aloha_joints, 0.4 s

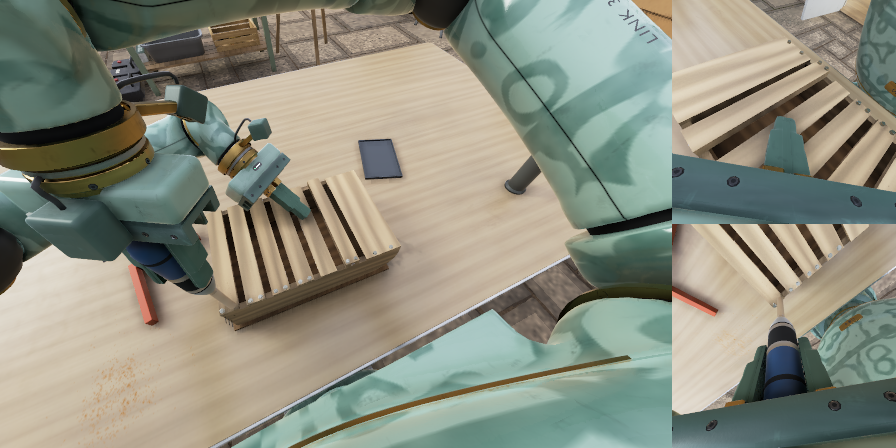R joints 123 4 -85 104 -93 101 99, 342 76 229, -18 10 -98, -49 -87 0, 32. L joints 94 8 -92 66 -70 94 -120, 460 -79 96, -63 -53 -57, -64 77 0, 0. Torso joints 201. Base. Head -24 57. Camera 193 -28 460, 50 -22 -84, -41 -91 0
[1.643, 0.148, -1.612, 1.156, -1.226, 1.642, -2.092, 0.00, 2.143, 0.063, -1.485, 1.810, -1.623, 1.759, 1.733, 0.29, 0.201, 0.000, 0.000, 0.000, -0.418, 0.993]

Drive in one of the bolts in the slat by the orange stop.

[1.640, 0.146, -1.619, 1.153, -1.234, 1.636, -2.091, 0.00, 2.140, 0.066, -1.489, 1.814, -1.630, 1.753, 1.736, 0.20, 0.200, 0.000, 0.000, 0.000, -0.417, 0.993]
